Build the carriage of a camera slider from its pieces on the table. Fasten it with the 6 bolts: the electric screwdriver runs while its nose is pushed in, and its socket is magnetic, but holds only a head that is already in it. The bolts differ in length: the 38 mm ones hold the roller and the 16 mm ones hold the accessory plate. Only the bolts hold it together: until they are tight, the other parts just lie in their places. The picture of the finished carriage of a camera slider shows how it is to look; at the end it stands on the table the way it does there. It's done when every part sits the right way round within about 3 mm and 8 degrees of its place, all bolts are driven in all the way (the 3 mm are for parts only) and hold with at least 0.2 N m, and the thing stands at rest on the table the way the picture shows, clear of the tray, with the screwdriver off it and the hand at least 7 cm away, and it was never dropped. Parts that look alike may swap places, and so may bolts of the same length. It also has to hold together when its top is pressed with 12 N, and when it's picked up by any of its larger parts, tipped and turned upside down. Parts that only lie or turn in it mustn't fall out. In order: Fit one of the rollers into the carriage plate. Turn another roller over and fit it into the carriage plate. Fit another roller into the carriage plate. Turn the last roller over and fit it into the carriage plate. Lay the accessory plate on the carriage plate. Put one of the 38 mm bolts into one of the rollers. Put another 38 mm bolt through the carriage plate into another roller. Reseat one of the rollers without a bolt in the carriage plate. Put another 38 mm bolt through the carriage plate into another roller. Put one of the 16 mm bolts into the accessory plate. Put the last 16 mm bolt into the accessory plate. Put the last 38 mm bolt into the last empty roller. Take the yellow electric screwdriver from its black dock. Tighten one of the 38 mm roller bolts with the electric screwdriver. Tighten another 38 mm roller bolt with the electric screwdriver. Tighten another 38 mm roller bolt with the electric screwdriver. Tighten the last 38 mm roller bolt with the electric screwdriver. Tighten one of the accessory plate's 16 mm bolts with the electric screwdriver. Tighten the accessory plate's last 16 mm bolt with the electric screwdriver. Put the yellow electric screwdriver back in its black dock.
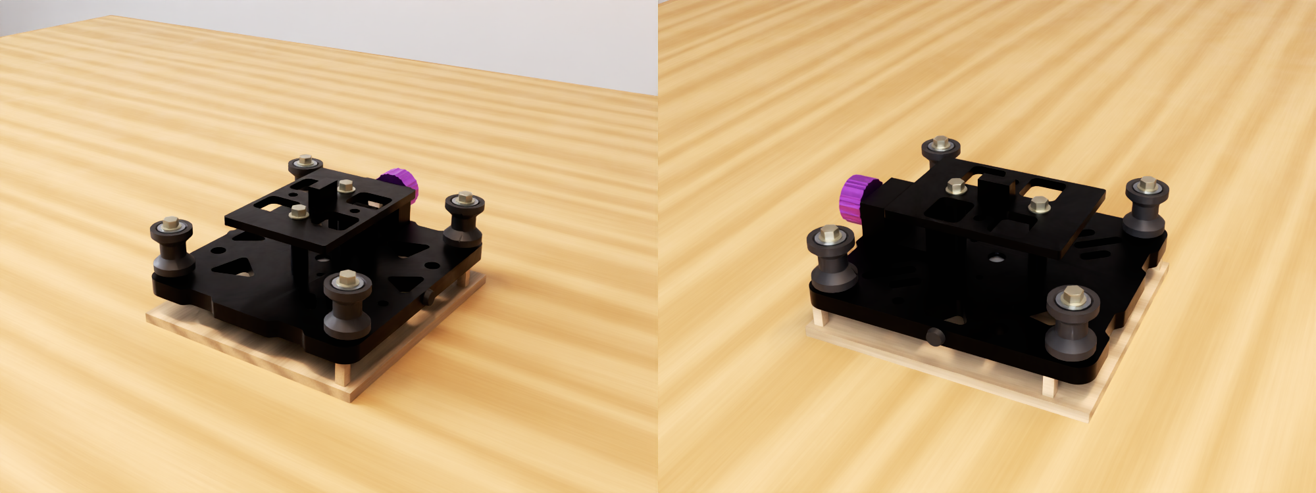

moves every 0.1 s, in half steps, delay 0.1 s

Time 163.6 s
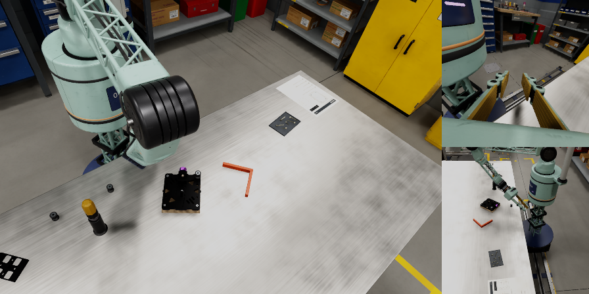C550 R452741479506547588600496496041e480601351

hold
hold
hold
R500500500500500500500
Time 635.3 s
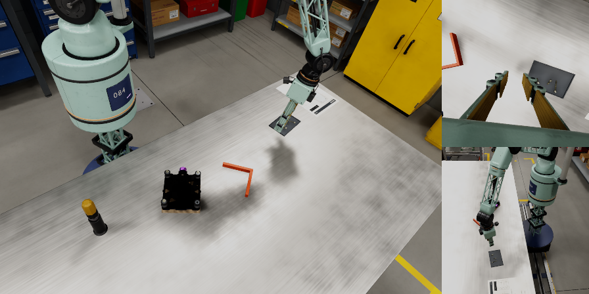C550 R595730482485599492548514587044e546547490

R533500533502470489500
R536504534502472489500
R540506532502472489500
R542510534502474489500
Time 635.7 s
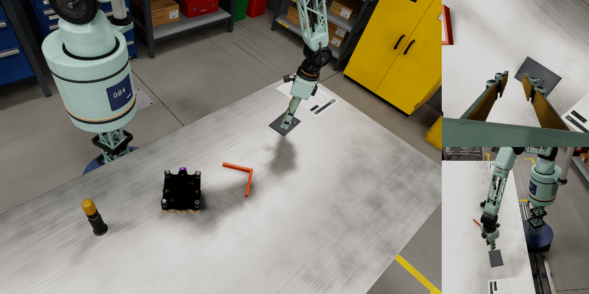C550 R602730489494599492529510595044e546546495

R541518536501476491500
R527526526502484493500
R510532511
R501522502
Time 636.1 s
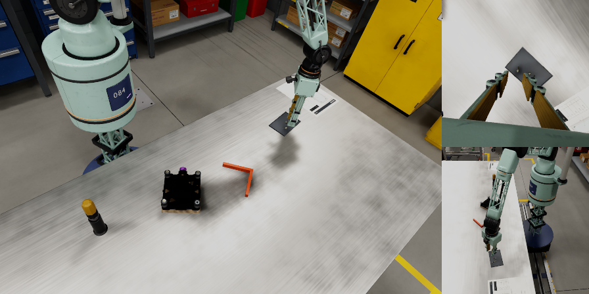C550 R609734496500600492513508599044e547550500

hold
R500500500
hold
hold
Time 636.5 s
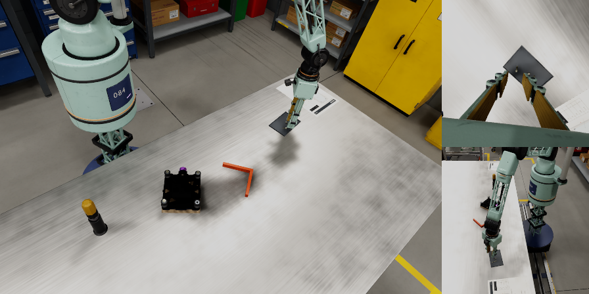C550 R609737496501600493513507599044e548551500

hold
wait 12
R500500500500500500471
R502504499
R502508499498498501500
